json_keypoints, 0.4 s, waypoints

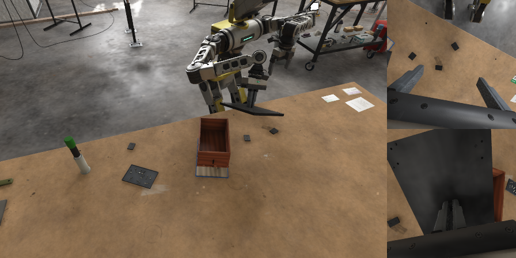R 473 -363 282, 33 -41 -85, -30 -90 32, 7. L 398 -71 320, 0 0 -100, 13 99 0, 110. Base. Camera 960 -1094 960, -55 45 -71, 63 78 0
{"right": {"points": [433.3, -313.7, 383.5, 476.7, -351.1, 277.2, 468.6, -375.6, 286.0]}, "left": {"points": [398.2, -70.7, 440.2, 406.5, -6.5, 320.0, 389.3, -135.4, 320.4]}, "base": [0.0, 0.0, 0.000]}

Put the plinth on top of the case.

{"right": {"points": [439.5, -302.9, 385.2, 482.5, -342.8, 280.1, 476.8, -360.9, 286.6]}, "left": {"points": [399.5, -60.9, 440.2, 406.7, 3.4, 320.1, 391.8, -125.8, 320.4]}, "base": [0.0, 0.0, -0.207]}
